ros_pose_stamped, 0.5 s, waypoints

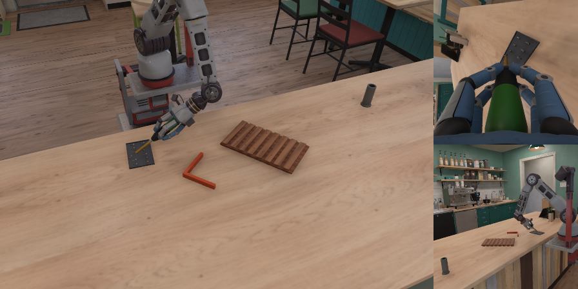R 732 -99 96, -6 -81 -59, -44 55 -71, 8, tips 20 -11 145, 18 13 146, -18 13 145, -18 -12 146. Base. Camera 1757 -284 928, -70 28 -66, 38 93 0
pose: {position: {x: 0.7320, y: -0.0985, z: 0.0963}, orientation: {x: 0.187, y: -0.872, z: 0.435, w: 0.129}}
gripper: {position: 0.0082}
thumb: {thumb_x: 0.0201, thumb_y: -0.0108, thumb_z: 0.1453}
index: {index_x: 0.0184, index_y: 0.0134, index_z: 0.1459}
middle: {middle_x: -0.0184, middle_y: 0.0133, middle_z: 0.1452}
ring: {ring_x: -0.0184, ring_y: -0.0121, ring_z: 0.1458}
base: {forward: 0.0000, left: 0.0000, turn_left: 0.000}

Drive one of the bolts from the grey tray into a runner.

pose: {position: {x: 0.7302, y: -0.1392, z: 0.1296}, orientation: {x: -0.018, y: -0.958, z: 0.286, w: 0.015}}
gripper: {position: 0.0000}
thumb: {thumb_x: 0.0185, thumb_y: 0.0027, thumb_z: 0.1388}
index: {index_x: 0.0184, index_y: -0.0100, index_z: 0.1353}
middle: {middle_x: -0.0184, middle_y: -0.0063, middle_z: 0.1355}
ring: {ring_x: -0.0184, ring_y: 0.0095, ring_z: 0.1351}
